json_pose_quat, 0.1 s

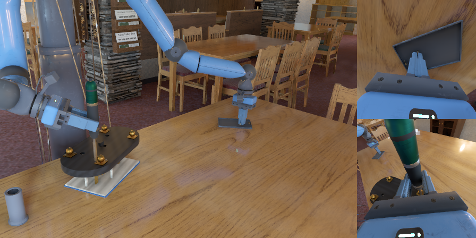R 520 -114 226, 39 84 -39, 91 -42 0, 30. L 379 632 15, 1 0 -100, -95 -32 -1, 2. Base. Camera 1291 -403 573, -74 55 -38, 58 81 3
{"right": {"position": [0.520, -0.114, 0.226], "rotation": [0.297, -0.702, -0.448, -0.468], "gripper": 0.030}, "left": {"position": [0.379, 0.632, 0.015], "rotation": [0.002, -0.814, 0.581, -0.006], "gripper": 0.002}, "base": [0.000, 0.000, 0.000]}

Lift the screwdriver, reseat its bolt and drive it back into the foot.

{"right": {"position": [0.520, -0.113, 0.227], "rotation": [0.296, -0.702, -0.448, -0.468], "gripper": 0.000}, "left": {"position": [0.379, 0.632, 0.014], "rotation": [0.002, -0.813, 0.582, -0.007], "gripper": 0.000}}
